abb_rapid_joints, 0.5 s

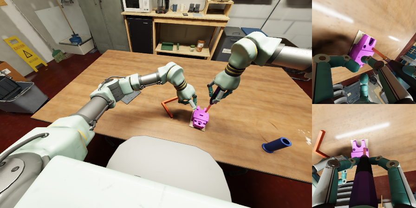R joints 105 39 -102 100 -111 101 -18, 511 -198 171, 1 1 -100, -70 -72 -2, 26, tips 0 -20 144, 17 11 144, -19 12 144. L joints 70 14 -72 90 -120 79 6, 505 -114 97, 0 -61 -80, 76 -52 39, 9, tips 0 0 147, 17 -9 108, -16 -9 108. Torso joints 290. Base. Camera 101 15 559, 61 14 -78, 22 -98 0
T_ROB_R: MoveAbsJ [105.2,38.8,-102.4,99.8,-111.0,101.4,-18.0], vmax, fine, tool0;
T_ROB_R: g_MoveTo 26.2;
T_ROB_R: Set_thumb [0.0,-20.2,144.0];
T_ROB_R: Set_index [17.4,11.5,144.1];
T_ROB_R: Set_middle [-18.9,11.8,144.2];
T_ROB_L: MoveAbsJ [69.8,14.2,-71.8,90.1,-119.8,79.2,6.2], vmax, fine, tool0;
T_ROB_L: g_MoveTo 9.3;
T_ROB_L: Set_thumb [0.0,-0.4,146.8];
T_ROB_L: Set_index [16.6,-9.4,108.4];
T_ROB_L: Set_middle [-16.1,-9.2,108.5];
Set_torso [289.8];
Set_base [0.0,0.0,0.0];

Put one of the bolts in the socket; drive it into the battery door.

T_ROB_R: MoveAbsJ [104.4,38.9,-102.4,99.8,-111.2,100.7,-17.7], vmax, fine, tool0;
T_ROB_R: g_MoveTo 11.3;
T_ROB_R: Set_thumb [-2.0,-8.8,138.5];
T_ROB_R: Set_index [-5.1,6.1,132.1];
T_ROB_R: Set_middle [5.5,-1.6,129.3];
T_ROB_L: MoveAbsJ [69.8,14.2,-71.8,90.0,-119.7,79.2,6.2], vmax, fine, tool0;
T_ROB_L: g_MoveTo 9.8;
T_ROB_L: Set_index [16.7,-9.7,108.1];
T_ROB_L: Set_middle [-16.1,-9.3,108.4];
Set_base [0.0,-0.1,0.0];
